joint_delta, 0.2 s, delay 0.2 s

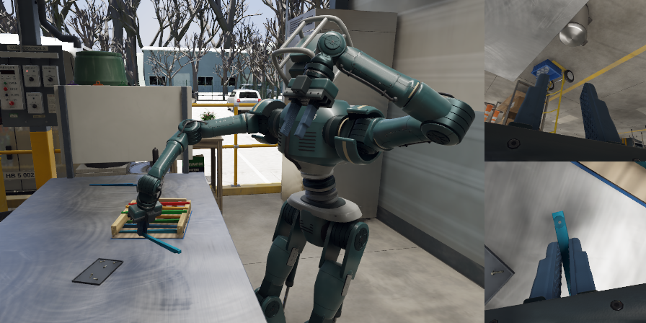R joints 83 34 -116 67 -103 71 123, 551 -337 841, 3 -36 -93, -99 -13 2, 10. L joints 121 66 -80 113 -86 99 -133, 440 298 1279, 52 0 -86, 0 100 0, 34. Torso joints 451. Base. Camera 997 841 1387, -59 -77 -22, -79 61 1

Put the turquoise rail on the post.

R536601478552486419304491 L501499500499500501500500 B500500500
